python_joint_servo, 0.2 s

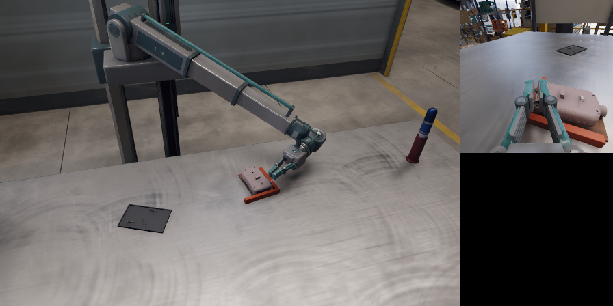R joints -47 70 204 202 -78 -103 -68, 717 397 77, 49 -86 -12, -87 -50 0, 6. Torso joints 670. Base. Camera 1572 5 888, -76 21 -62, 26 97 1
arm.servo_j([-0.822, 1.222, 0.204, 0.202, -1.353, -1.805, -1.179])
arm.gripper.move(0.006)
torso.move(0.670)
base.move(0.000, 0.000, 0.000)

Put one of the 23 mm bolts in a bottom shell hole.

arm.servo_j([-0.822, 1.220, 0.204, 0.203, -1.352, -1.805, -1.178])
arm.gripper.move(0.000)
